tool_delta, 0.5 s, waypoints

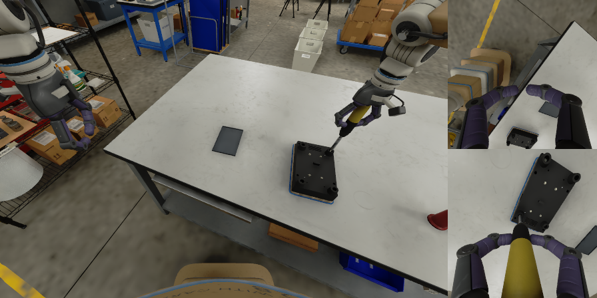R 381 386 410, -5 100 3, -99 -4 -10, 22, tips 0 -21 129, 0 18 131. L -290 290 269, 0 100 1, -19 -1 98, 11, tips 0 14 130, 0 -14 131. Base. Head 0 50. Camera 567, 0 77 64, 100 0 0

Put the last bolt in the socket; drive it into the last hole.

R500498504500501501486t500519489i500471479 L500500500500500500501t500500500i500500500 B500500500
